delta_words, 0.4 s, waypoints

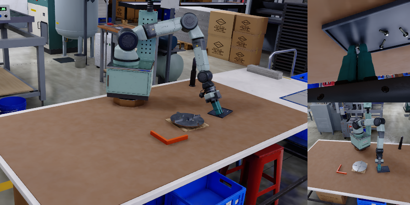R 427 718 1853, 41 82 -40, 70 0 72, 7. Camera 739, 2 35 94, 100 -7 0

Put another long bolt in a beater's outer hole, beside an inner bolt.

R up 4 close 6
